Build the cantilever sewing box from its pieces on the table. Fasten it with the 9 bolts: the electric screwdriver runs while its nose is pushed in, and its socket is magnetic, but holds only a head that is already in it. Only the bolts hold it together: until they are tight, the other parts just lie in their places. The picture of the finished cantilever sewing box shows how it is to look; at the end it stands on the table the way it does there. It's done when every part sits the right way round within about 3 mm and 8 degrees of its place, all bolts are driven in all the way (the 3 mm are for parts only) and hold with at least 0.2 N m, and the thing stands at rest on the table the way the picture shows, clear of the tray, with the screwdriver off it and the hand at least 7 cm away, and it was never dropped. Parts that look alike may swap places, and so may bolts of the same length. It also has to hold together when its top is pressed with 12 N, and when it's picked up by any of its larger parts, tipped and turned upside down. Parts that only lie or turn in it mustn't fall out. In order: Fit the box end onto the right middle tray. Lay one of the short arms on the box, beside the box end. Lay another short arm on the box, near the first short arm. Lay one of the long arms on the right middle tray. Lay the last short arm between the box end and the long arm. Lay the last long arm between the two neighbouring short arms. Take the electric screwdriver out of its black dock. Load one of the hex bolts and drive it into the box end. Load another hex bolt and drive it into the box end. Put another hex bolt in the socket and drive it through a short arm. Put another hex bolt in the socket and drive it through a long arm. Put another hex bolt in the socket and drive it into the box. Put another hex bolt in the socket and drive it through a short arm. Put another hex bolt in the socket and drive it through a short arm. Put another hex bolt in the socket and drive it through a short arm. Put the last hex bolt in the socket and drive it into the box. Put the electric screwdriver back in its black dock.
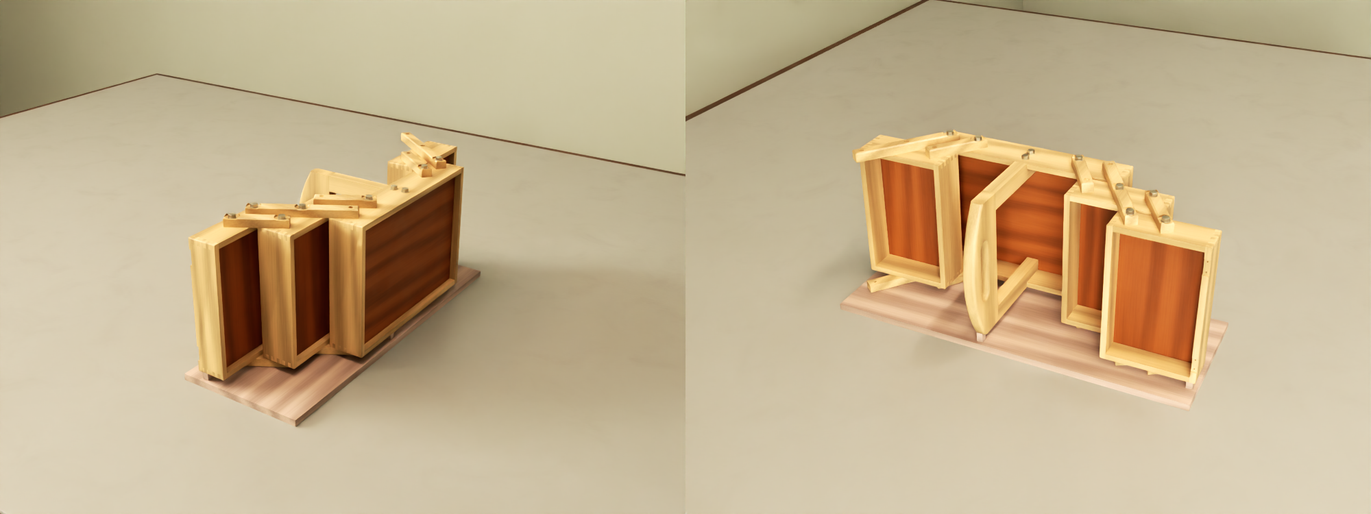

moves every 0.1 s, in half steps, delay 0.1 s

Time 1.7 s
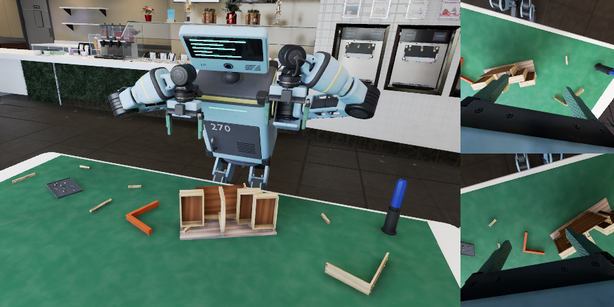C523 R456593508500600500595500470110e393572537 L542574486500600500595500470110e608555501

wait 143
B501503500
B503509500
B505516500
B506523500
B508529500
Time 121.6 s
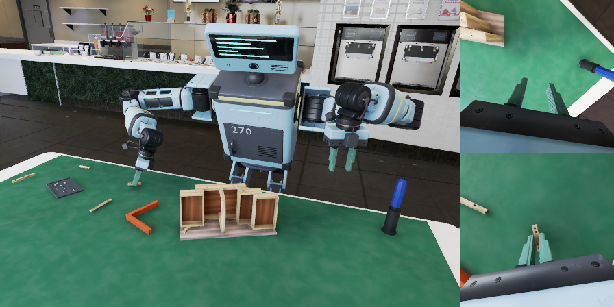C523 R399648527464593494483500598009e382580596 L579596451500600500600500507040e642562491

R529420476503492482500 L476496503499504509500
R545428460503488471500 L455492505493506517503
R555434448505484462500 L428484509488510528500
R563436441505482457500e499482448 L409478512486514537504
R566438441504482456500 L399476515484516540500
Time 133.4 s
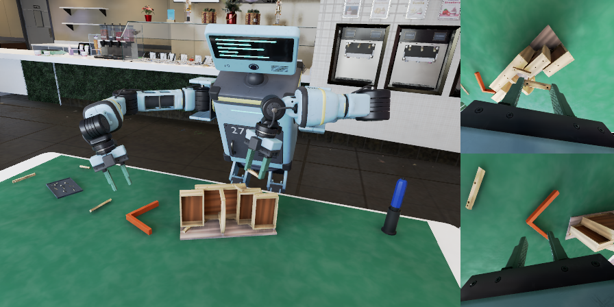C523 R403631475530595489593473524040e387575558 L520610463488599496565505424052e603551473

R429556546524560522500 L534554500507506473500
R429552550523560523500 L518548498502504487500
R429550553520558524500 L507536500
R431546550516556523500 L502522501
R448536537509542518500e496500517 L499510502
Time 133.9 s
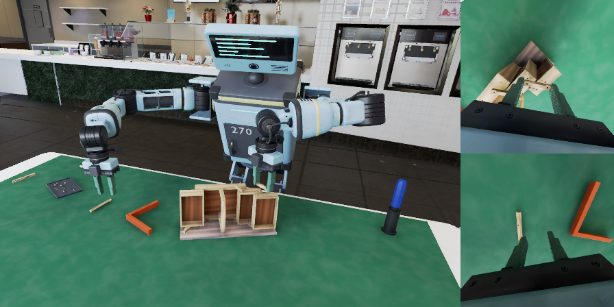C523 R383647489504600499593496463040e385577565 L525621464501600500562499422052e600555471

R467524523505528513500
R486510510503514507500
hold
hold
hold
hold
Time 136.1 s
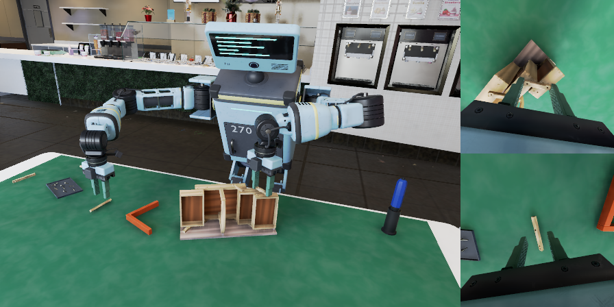C523 R380649491500600500590500455040e385577566 L524624463501600500562499422052e599557471

L500506500
L500506500
hold
hold
R500500500
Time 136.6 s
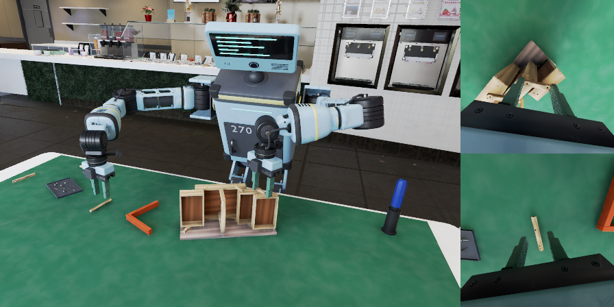C523 R380649491500600500590500455040e385577566 L524625463501600500562499422052e600557471

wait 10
L500502497500500500514
L500502497500500500509
L500502500
hold
L500500500
L500492500
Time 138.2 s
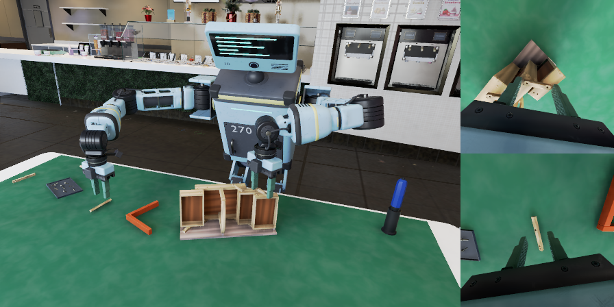C523 R380649491500600500590500455040e385577567 L524625463501600500562500422061e600557471

L500482500
L500468500
L502462501
L502468501e503480507
L500480500
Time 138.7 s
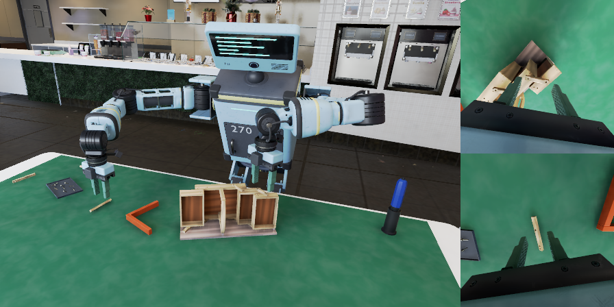C523 R380649491500600500590500455040e385577567 L525617463501600500562499422061e600553472

hold
hold
hold
hold
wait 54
R500500500500500500496
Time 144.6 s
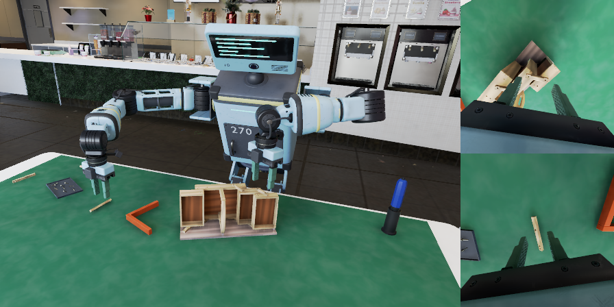C523 R380649491500600500590500455040e385577567 L524617463501600500562499422061e600553472

R498504499
R496512495500500500494
R493524493500502500494
R491534492500502500494e504506483
R492536494
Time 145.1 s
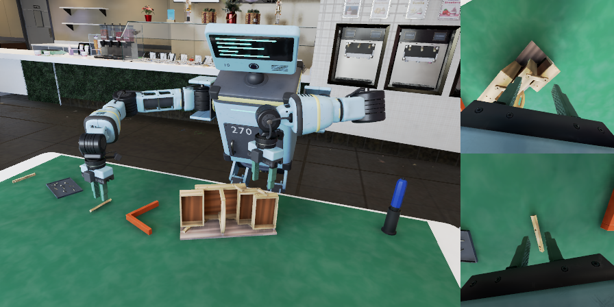C523 R378655489500600500589500455026e385579564 L524617463501600500562499422061e600553472

R495530497
R497522498
R498514499
R498506499 L500500500
R497502500
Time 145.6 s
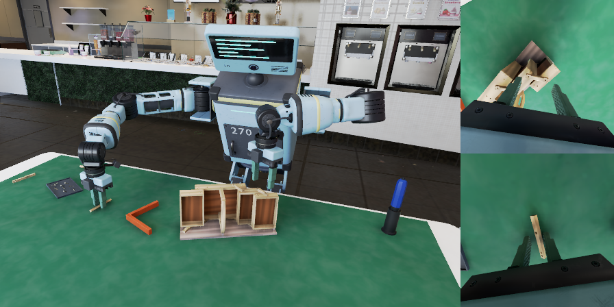C523 R377659489500600500589500455026e386581563 L524617463501600500562499422061e600553472

R496500502
R495498504
R495496504
R496494502500500500505
R498490499
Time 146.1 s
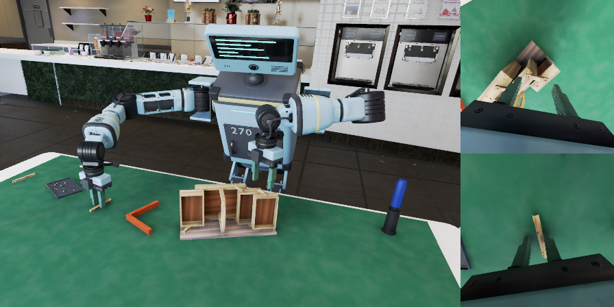C523 R376658490500600500589500455031e386580563 L524617463501600500562499422061e600553472

R501486498500500500507
R503476500
R504464498500500500503
R504462498
R504470498
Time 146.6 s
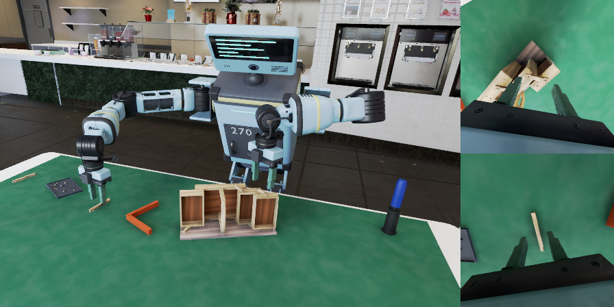C523 R377651489500600500589500455040e385578564 L524616463501600500562499422061e600553472

R503484500
R502494501
hold
hold
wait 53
R500504500500500500495
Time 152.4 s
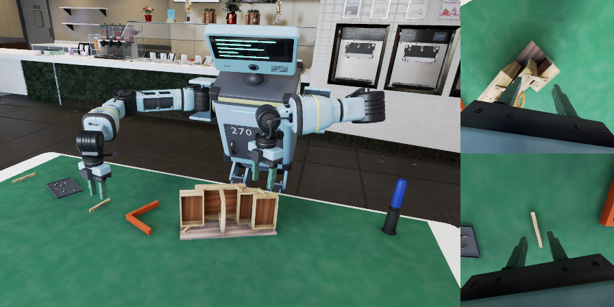C523 R377649489500600500589500455040e385577565 L524617463501600500562499422061e600553472

R500512500
R500522500500500500494
R500532500
R500536500e504506491
R500532500500500500494
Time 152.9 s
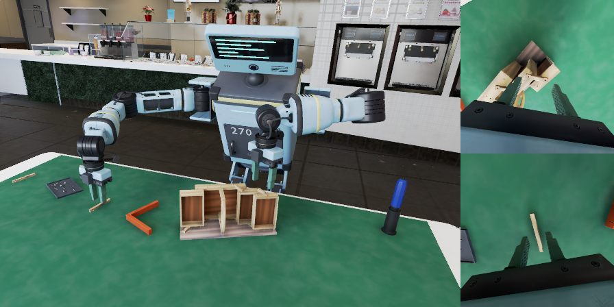C523 R377655489500600500589500455034e386579564 L524616463501600500562499422061e600553472

R501524498
R502520501500500500495
R500508500500500500500
hold
hold
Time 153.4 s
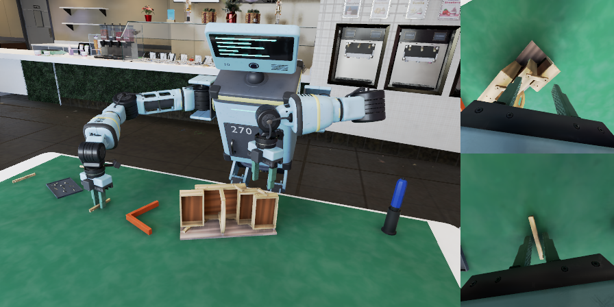C523 R378659489500600500589500455023e386581563 L524617463501600500562499422061e600552472

R500502500500500500494
hold
R498502499500500500494
hold
R500502500500500500497
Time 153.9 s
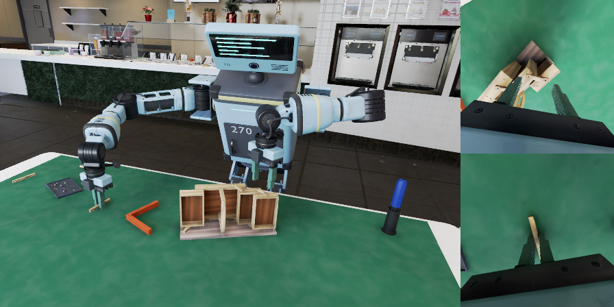C523 R378659489500600500589500455011e386581563 L525616463501600500562499422061e600552472

hold
R500502500500500500497
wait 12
R500498500
R500482500
R500458500
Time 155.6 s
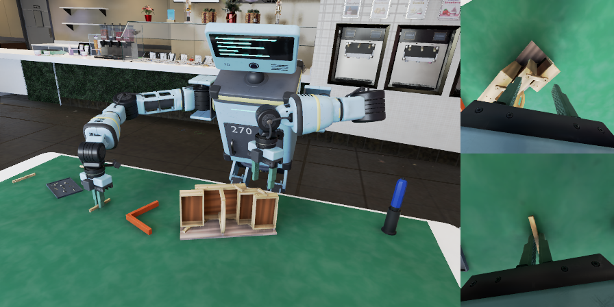C523 R378659489500600500589500455007e386580563 L524617463501600500562499422061e600552472

R503432500
R513418499501496496500 L496500502499502502503
R537424499502486487500 L483498507498504506500
R564440499504478481500e501478498 L464494514495506511508
R586454499504474476500 L438490523490508518500
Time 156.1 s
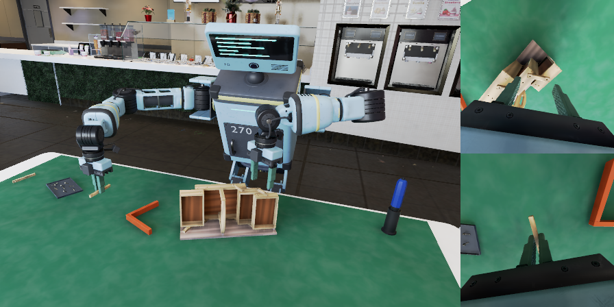C523 R383641489506600501592495461007e385574565 L522616464498600499561500421069e599552472

R594458497503470471500 L418486531488512524507
R595462500503470468500 L409486536486514527500
R596460499502470470500 L405484539485514529506e457492499
R594462497500470468500e507494480 L408484538483514527500
R597460497498470467500 L409482536483514527506
